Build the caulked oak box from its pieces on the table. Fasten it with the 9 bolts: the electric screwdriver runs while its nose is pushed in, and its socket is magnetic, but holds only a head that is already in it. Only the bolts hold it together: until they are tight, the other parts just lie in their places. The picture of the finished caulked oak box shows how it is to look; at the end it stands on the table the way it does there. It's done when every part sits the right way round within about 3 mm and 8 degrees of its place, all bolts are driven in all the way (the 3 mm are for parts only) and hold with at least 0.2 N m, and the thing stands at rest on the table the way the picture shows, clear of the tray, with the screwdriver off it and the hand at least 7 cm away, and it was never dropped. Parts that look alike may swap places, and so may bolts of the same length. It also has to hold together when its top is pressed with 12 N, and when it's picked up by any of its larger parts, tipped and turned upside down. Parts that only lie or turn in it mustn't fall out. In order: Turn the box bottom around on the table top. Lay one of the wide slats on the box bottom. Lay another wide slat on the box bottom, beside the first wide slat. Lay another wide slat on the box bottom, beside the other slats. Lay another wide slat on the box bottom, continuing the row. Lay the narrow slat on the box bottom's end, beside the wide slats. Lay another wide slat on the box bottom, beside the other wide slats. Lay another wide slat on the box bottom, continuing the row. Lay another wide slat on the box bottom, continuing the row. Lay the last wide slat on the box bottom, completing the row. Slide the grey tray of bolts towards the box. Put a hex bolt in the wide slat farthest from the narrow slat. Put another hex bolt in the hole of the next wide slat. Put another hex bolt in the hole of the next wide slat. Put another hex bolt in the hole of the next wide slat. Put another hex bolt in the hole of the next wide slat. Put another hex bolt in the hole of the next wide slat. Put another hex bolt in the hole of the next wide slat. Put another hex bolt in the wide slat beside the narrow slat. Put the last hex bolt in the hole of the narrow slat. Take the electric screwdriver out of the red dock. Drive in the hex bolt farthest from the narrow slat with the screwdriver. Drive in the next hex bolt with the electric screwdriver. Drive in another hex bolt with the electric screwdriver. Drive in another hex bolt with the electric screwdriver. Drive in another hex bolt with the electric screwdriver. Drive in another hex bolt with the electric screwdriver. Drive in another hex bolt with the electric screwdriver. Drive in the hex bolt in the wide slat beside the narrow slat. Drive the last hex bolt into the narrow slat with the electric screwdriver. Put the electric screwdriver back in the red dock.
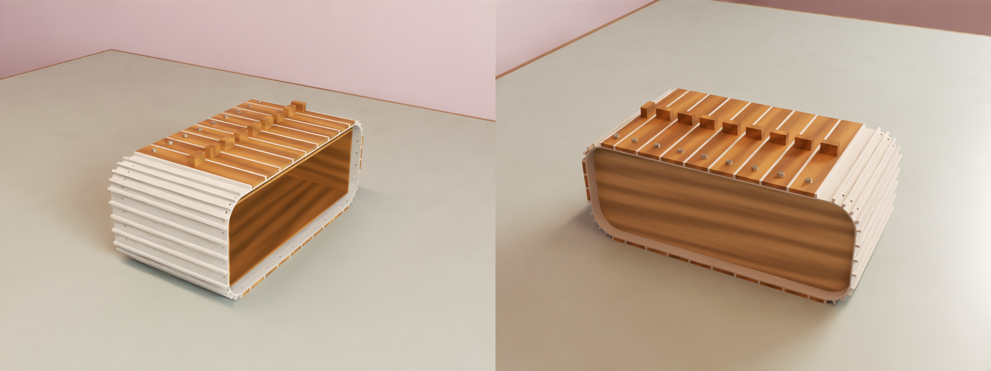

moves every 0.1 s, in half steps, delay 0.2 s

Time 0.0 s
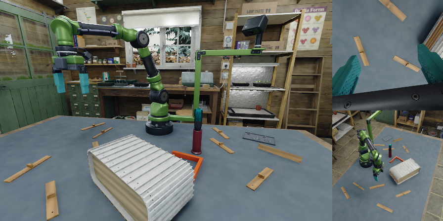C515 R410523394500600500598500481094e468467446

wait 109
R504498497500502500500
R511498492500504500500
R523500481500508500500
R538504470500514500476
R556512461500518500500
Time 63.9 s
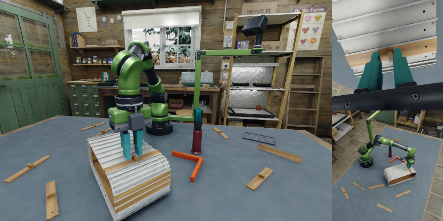C515 R475555338499600500586500552022e475484414

R420482493500550500500
R406496495500552500500
R401510496500550500500
R404520498500548500500
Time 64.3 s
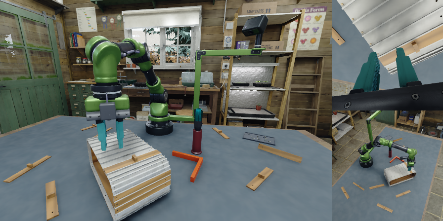C515 R459550336500600501598500518030e470487412

R411526499498548499500
R412536500498548499500
R413548503499550502500
R421558505499550502500
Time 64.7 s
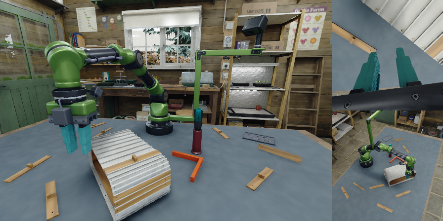C515 R438555336500600500598500480030e462495409

R429566506500552500500e461544493
R443572507500552500500
R454574506499550502500
R471564503499542502500
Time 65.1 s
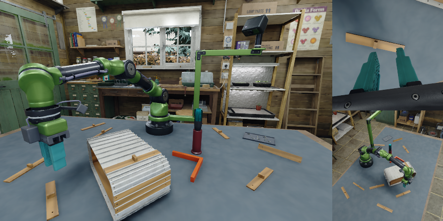C515 R421568337501600501582500443030e454506406

R483552503500532500500
R491534500500520500500
R496518498497508501500
R500506500497502501500
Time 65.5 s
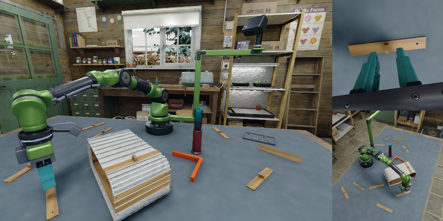C515 R415582338500600501562500422030e452512405

hold
hold
hold
hold
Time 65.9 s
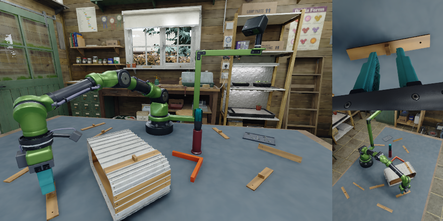C515 R415583338500600499561499421030e452511406

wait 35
R500504500
R500508500
R500514500
R500520500
R500524500
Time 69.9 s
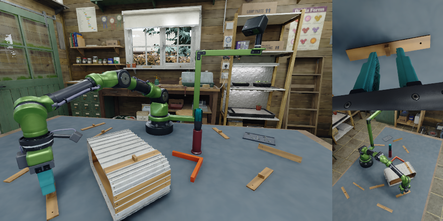C515 R415584338500600499561499421030e452511405

R498524499
R498522499
R502514501
R502508501
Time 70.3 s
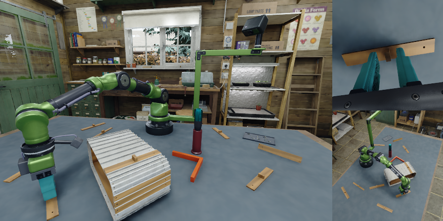C515 R415589338500600499561499421030e451514405

hold
hold
R499500502502500501470
hold
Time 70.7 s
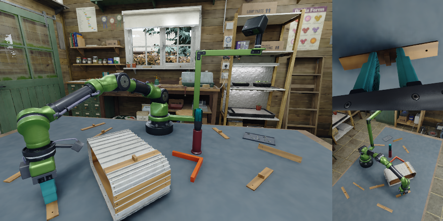C515 R415591338500600499561499421030e451514405

R500500500
hold
hold
hold
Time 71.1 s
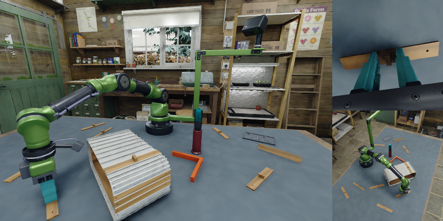C515 R415591338500600500561500421015e451514405

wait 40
R500498500
R500492500
R500482500
R500468500500498500500
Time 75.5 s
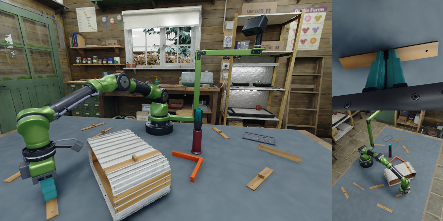C515 R415591338500600500561500421007e451514405

R504456497500496500500
R510442494500492500500
R518430491497484501500
R526422489496476503500
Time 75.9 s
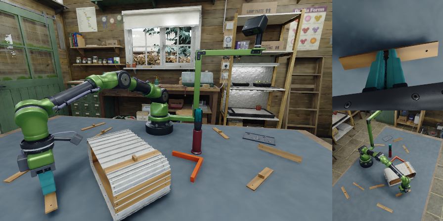C515 R416583338500600500563500422007e453510405

R536418487498472504500
R548420486498468504500
R556426488496462503500
R565434491495460502500
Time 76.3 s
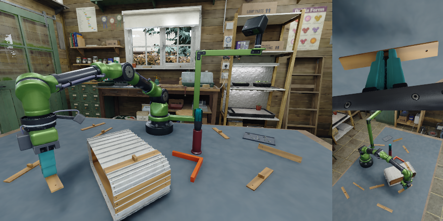C515 R422565335498600497576500435007e458501407

R572444496495458502500
R584454503496454503500
R588470507495452502500
R591488511495450502500e520452540
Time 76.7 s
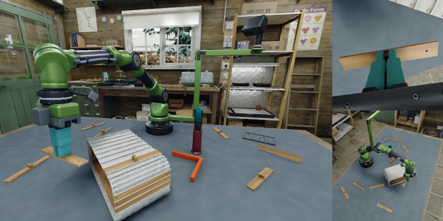C515 R438551334497600492593500463007e466489413

R587504518496446500500
R583514522496444500500
R577520526494444499500
R567526527495444497500
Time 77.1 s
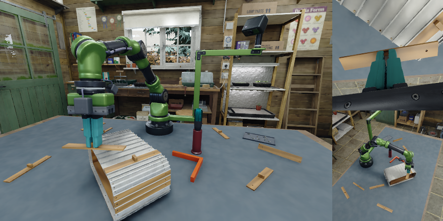C515 R458549337500599488600500503007e470479421

R553530525496446498500
R537528519496452498500
R525520513497462496500
R512514506499474497500
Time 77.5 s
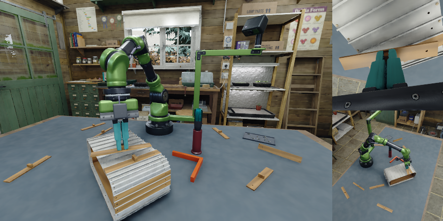C515 R471555342507599485590501544007e470476426

R505508503500486500500
hold
hold
R500500500
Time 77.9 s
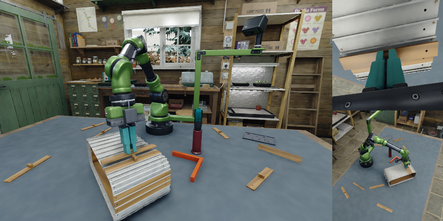C515 R474558344510598486581500559007e469476426

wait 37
R500502500
R500506500
R499510502498500499500
R499510502
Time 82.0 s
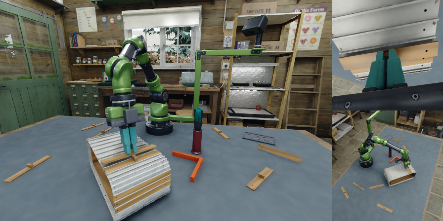C515 R474559344510598486581500558007e469476426

R499506502
hold
R497500501502500501500
R496500503505500503500
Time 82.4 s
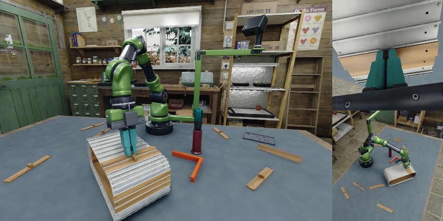C515 R474560344510598485581500558007e468476426

R497502501510500507500
R497504501515500510500
R498506499515500510500
R498506499512500511500
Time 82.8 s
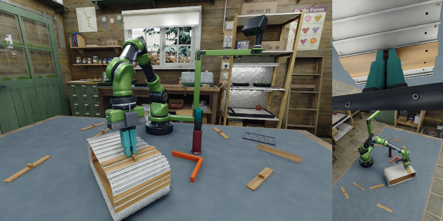C515 R473560344506600492581500558007e470478423

R500506500509500509500
R500506500506500505500
R500506500504500502500
hold
